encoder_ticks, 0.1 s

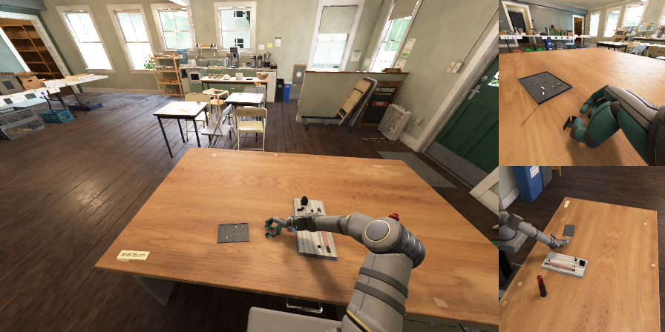R joints 36 62 38 99 40 33 -70, 478 142 13, -38 55 -74, 83 56 0, 4, tips 14 27 91, 15 52 91, 6 36 63. Torso joints 506. Base. Camera 26 170 733, 80 11 -59, 13 -99 0
2454,2750,2481,3170,2502,2427,1255,4,14,27,91,15,52,91,6,36,63,506,0,0,2048

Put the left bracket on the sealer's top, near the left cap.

2452,2766,2484,3176,2504,2407,1240,5,14,27,91,15,52,91,6,36,63,506,0,0,2048
